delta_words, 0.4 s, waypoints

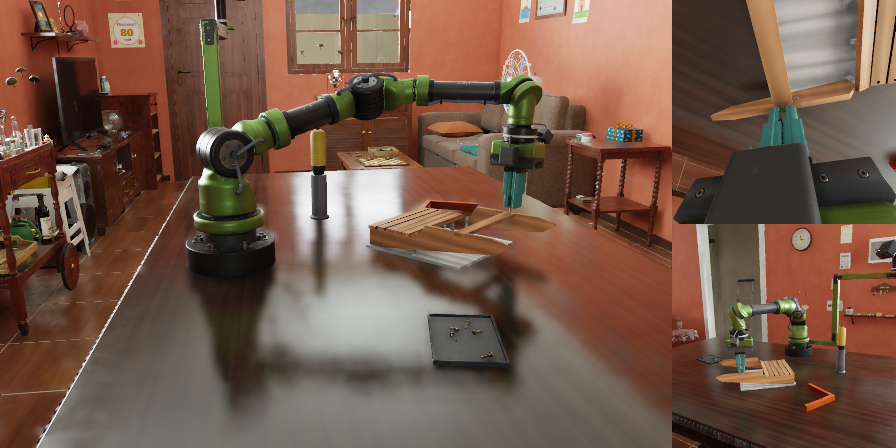R 360 289 1204, -4 100 -5, -73 0 69, 6. Camera 382, 0 27 96, 100 2 0

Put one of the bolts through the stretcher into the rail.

R right 2 down 2 away 1 tipnear 4 tipleft 4 close 6
